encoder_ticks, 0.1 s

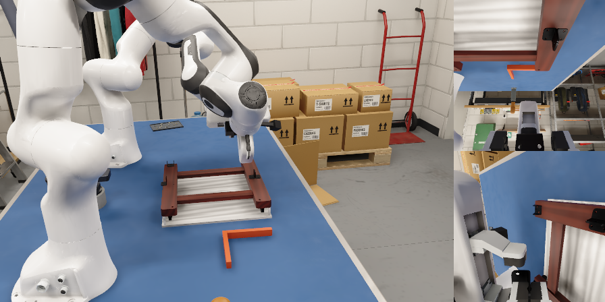R joints 48 8 -16 136 88 42 -39, 480 -13 202, 1 77 -63, -1 -63 -77, 1. L joints -51 56 76 143 -26 7 -55, 481 15 199, 0 -78 -63, 100 -1 0, 41. Camera 319 -1138 618, 9 92 -38, 99 -11 -3
2590,2135,1871,3597,3045,2530,1600,1,1466,2680,2910,3676,1749,2125,1420,41

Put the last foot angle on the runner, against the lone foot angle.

2590,2135,1871,3597,3044,2530,1601,0,1436,2681,2929,3684,1748,2142,1418,41
